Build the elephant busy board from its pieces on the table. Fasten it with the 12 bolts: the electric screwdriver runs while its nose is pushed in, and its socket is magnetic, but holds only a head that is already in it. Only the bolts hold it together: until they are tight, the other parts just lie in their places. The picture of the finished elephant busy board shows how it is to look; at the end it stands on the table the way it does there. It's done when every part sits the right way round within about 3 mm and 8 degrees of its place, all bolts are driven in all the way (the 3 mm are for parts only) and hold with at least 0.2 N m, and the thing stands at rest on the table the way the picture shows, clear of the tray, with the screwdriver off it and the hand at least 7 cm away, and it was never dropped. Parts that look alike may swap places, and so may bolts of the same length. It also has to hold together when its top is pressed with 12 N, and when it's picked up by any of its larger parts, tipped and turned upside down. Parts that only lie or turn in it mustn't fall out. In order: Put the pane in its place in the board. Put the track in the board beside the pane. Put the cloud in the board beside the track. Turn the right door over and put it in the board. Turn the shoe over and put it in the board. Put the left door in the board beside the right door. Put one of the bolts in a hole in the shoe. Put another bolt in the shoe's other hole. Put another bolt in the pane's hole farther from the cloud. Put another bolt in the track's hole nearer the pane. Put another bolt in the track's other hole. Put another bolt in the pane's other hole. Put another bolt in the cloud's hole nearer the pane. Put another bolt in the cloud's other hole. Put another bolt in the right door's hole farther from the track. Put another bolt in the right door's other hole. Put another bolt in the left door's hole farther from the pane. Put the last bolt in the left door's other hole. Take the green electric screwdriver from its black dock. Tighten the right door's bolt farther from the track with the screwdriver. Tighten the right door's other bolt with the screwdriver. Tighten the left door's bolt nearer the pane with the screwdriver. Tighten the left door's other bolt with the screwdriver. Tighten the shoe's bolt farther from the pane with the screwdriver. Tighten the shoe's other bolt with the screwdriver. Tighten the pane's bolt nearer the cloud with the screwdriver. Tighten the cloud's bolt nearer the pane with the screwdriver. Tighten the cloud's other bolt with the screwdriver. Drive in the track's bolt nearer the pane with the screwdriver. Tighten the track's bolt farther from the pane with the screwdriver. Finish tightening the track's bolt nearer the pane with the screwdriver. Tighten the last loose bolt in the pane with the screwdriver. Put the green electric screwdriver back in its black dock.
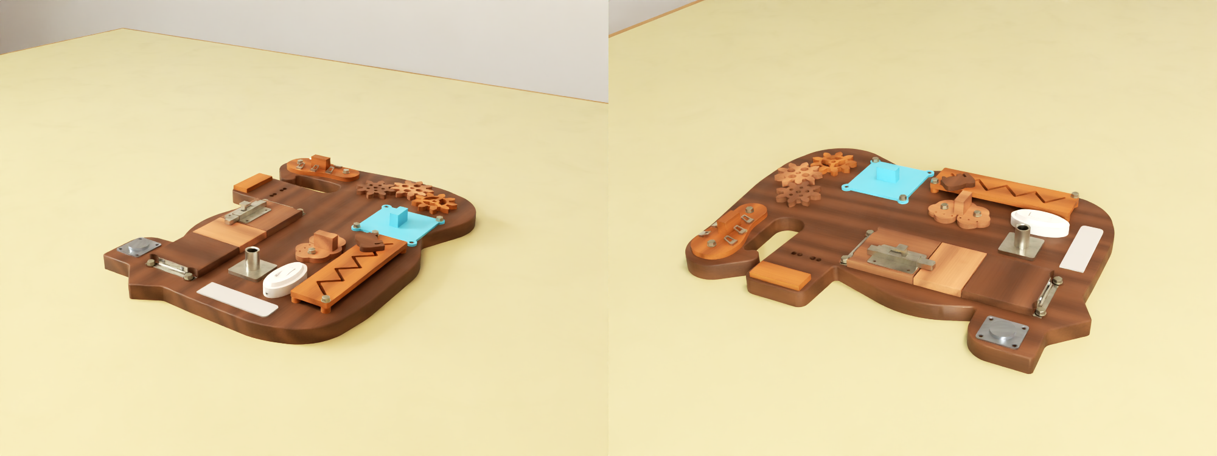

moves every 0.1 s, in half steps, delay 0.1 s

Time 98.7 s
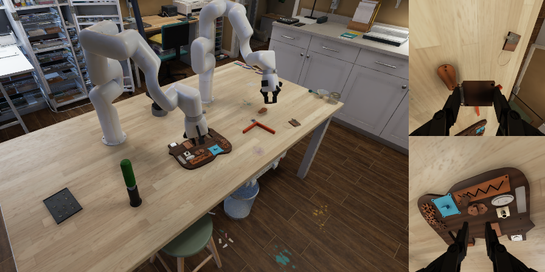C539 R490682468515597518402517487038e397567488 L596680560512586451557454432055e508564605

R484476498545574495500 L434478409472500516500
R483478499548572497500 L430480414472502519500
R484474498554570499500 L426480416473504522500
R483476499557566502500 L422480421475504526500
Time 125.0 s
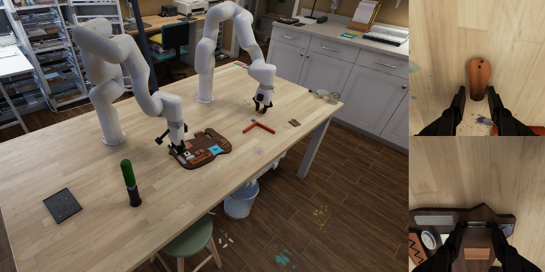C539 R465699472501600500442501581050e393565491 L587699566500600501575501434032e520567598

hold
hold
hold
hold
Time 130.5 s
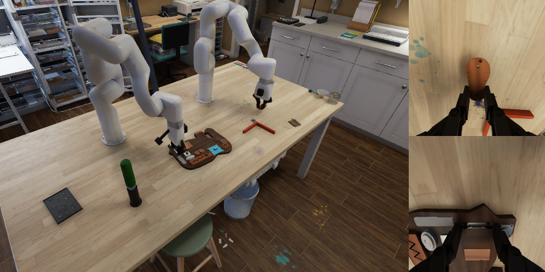C539 R465699472501600500442500582056e393565490 L583688561500600492582496443025e506564602

R500472500 L435476431462448513500
R500462500 L433478429462450519500
R509452495504496495500 L435476431463452527500
R523444490510488487490 L431474430464454533500
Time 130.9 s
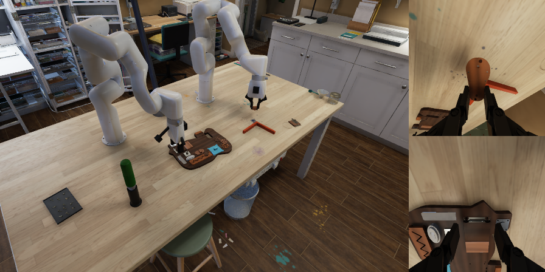C539 R465692471502600501441500581061e387564493 L568682545496593463598497481025e496564606

R541446481521480476500 L438476436469460536500
R555456475530472465500 L442480441473466540500
R562464470535466456474 L447480448476470543500
R561464472534464450500 L445480447480472545500
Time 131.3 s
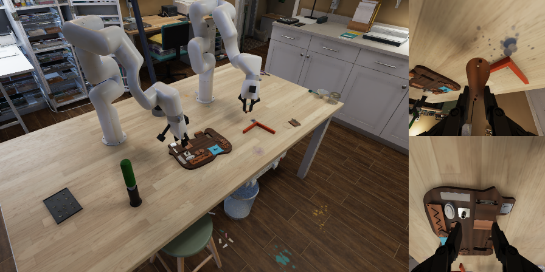C539 R474683468518597517430500571050e386564492 L557678534486583446598518504025e493564608

R555460469532464444478 L447480445483472548500
R542458472530466437500 L443480443483474553500
R527454475529468431500 L441478443487476558500
R509450479527470424500 L439478439490478564500
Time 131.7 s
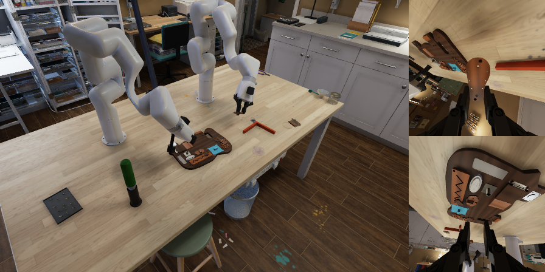C539 R484674462549573548417522551024e390565487 L544673521470566431580556519025e496564607

R492448484523474419500 L442476438492482565500
R473452492519482421500 L443476440496486566500
R461456497517486424500 L443476443499488566500
R458460505515490430500 L445476444502492565500
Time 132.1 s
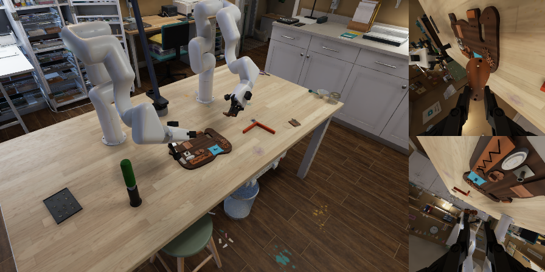C539 R482664460568537563429554545024e392567480 L533669510454549426550583524025e503564601

R461464510512494436500 L442480444505494568500
R486474524510498452500 L444478448508498567500
R508488535508498471500 L444478448511500567500
R526496541505498484500 L447478448512504566500
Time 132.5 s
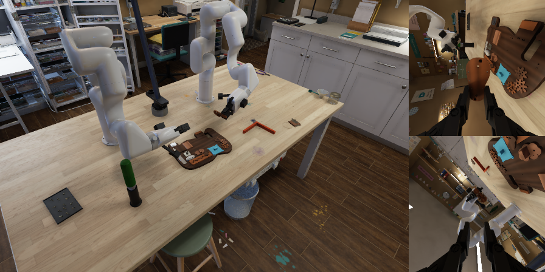C539 R477658463574504567454575547024e396569474 L522664499439527425505595530025e513566593

R530498536 L443480447513506564500
R523500526 L443482447514508560500
L444486448513508551500
L447496451510506536500
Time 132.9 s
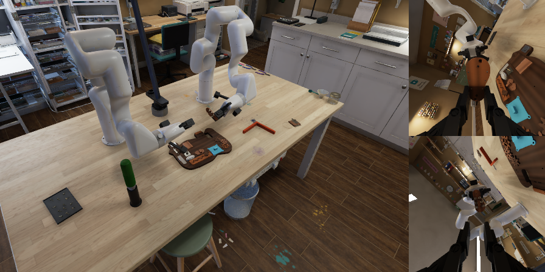C539 R482657469574500567457577548024e398570474 L510660488429505430467585540025e521571582

L455502457505502522500
L463504463503500510500
R500500500 L464506469
L476504479
